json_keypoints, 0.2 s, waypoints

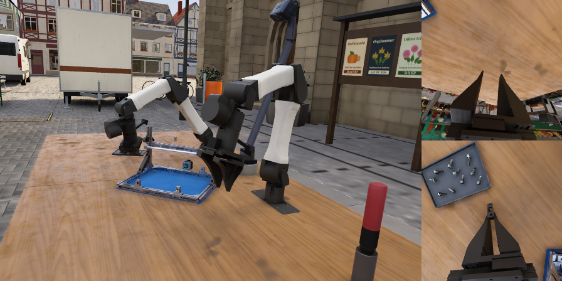R 413 -291 36, -16 -34 -93, -85 52 -5, 9. L 301 403 116, 32 13 -94, -35 94 1, 34. Camera 655 1112 408, -39 -90 -21, -92 39 5
{"right": {"points": [431.9, -249.4, 147.5, 425.2, -298.2, 37.1, 400.2, -283.0, 35.8]}, "left": {"points": [262.8, 388.0, 228.6, 291.7, 428.5, 116.1, 310.4, 377.9, 115.6]}}

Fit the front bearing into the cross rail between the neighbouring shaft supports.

{"right": {"points": [428.4, -248.6, 150.6, 423.3, -294.8, 39.5, 406.9, -283.5, 37.3]}, "left": {"points": [263.0, 388.0, 228.5, 291.9, 428.3, 116.0, 310.4, 377.8, 115.5]}}
